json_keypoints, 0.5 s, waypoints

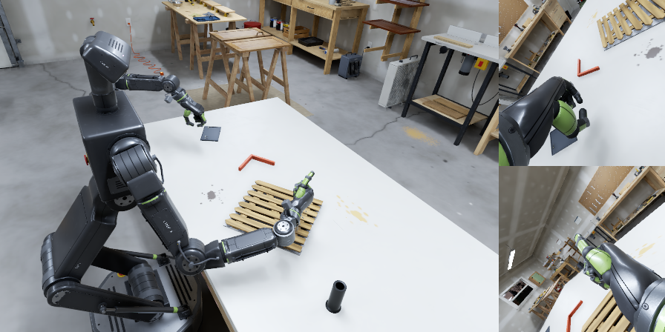R 553 -288 220, 25 96 10, 95 -27 16, 0, tips 66 94 79, 22 35 65, 6 32 58, -12 29 53, -27 35 68. L 401 290 173, 0 -1 -100, -82 58 0, 4, tips 18 -33 106, 18 -61 108, 7 -44 74, -10 -40 66, -21 -39 59. Base. Camera -54 -1002 942, 41 70 -59, 88 -48 4
{"right": {"points": [523.0, -403.9, 208.8, 544.0, -285.8, 218.8, 563.0, -291.1, 221.9], "thumb": [66.5, 94.2, 79.4], "index": [21.7, 35.0, 64.6], "middle": [5.6, 31.5, 58.0], "ring": [-11.7, 28.6, 53.4], "little": [-26.8, 35.1, 67.7]}, "left": {"points": [401.5, 290.7, 292.8, 391.1, 296.9, 172.8, 410.6, 283.0, 172.8], "thumb": [17.5, -33.3, 106.3], "index": [18.2, -60.6, 107.8], "middle": [6.5, -44.0, 74.5], "ring": [-9.8, -40.0, 65.7], "little": [-21.1, -39.1, 59.4]}, "base": [0.0, 0.0, 0.000]}

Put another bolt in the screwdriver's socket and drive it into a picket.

{"right": {"points": [522.6, -404.2, 202.5, 543.5, -286.1, 213.4, 562.7, -291.5, 216.5], "thumb": [64.7, 95.2, 79.4], "index": [21.9, 37.3, 60.5], "middle": [5.4, 35.7, 56.1], "ring": [-11.7, 31.3, 50.5], "little": [-27.1, 35.7, 65.1]}, "left": {"points": [402.0, 290.5, 292.7, 391.6, 296.7, 172.7, 411.2, 282.8, 172.7], "thumb": [17.6, -33.4, 106.1], "index": [17.7, -60.6, 107.6], "middle": [6.5, -43.8, 73.9], "ring": [-9.8, -39.9, 65.6], "little": [-20.6, -39.1, 59.0]}}
